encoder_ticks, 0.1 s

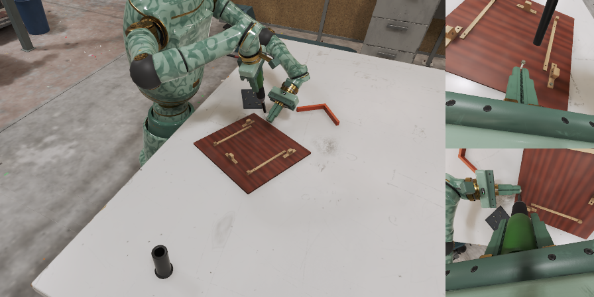R joints 115 55 -85 105 138 -96 82, 521 -199 246, 10 38 -92, 1 -92 -38, 36. L joints 77 6 -72 57 132 -73 128, 555 -111 51, -22 -79 -57, -96 27 1, 2. Torso joints 217. Base. Camera 815 -1074 792, -32 66 -68, 90 44 0
3355,2675,1079,3248,3623,952,2978,36,2923,2120,1227,2701,3550,1214,3505,2,217,0,0,2048

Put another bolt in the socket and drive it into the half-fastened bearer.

3332,2700,1098,3237,3624,975,2928,1,2915,2127,1243,2709,3564,1214,3491,0,217,0,0,2048
